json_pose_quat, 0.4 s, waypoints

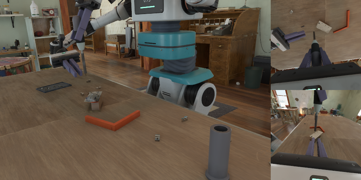R 478 -81 109, 0 94 -34, 100 -3 -8, 13. L 491 -11 264, 47 2 -88, 0 100 2, 34. Base. Camera 829 835 323, -55 -78 -30, -81 59 -5
{"right": {"position": [0.478, -0.081, 0.109], "rotation": [0.424, -0.604, -0.551, -0.390], "gripper": 0.013}, "left": {"position": [0.491, -0.011, 0.264], "rotation": [0.240, 0.002, 0.971, 0.010], "gripper": 0.034}, "base": [0.000, 0.000, 0.000]}

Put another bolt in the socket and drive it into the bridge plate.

{"right": {"position": [0.476, -0.110, 0.114], "rotation": [0.333, -0.720, -0.551, -0.258]}, "left": {"position": [0.489, 0.028, 0.229], "rotation": [0.200, 0.011, 0.979, 0.040], "gripper": 0.001}}
